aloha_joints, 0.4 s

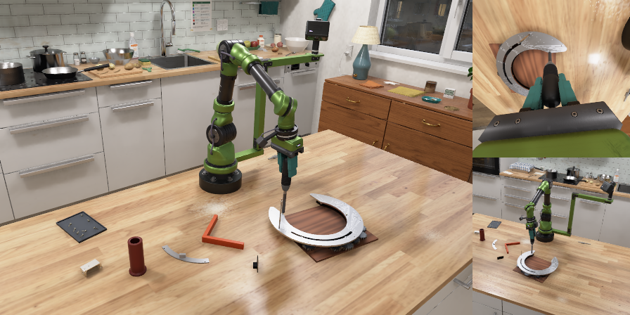R joints -13 4 -17 112 -10 77 -121, 341 17 199, 0 16 -99, -100 0 0, 30. Camera 1101 -796 747, -71 56 -42, 61 79 3
[-0.226, 0.072, -0.294, 1.950, -0.174, 1.342, -2.104, 0.32]

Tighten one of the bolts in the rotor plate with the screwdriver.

[-0.226, 0.077, -0.293, 1.962, -0.165, 1.324, -2.100, 0.00]
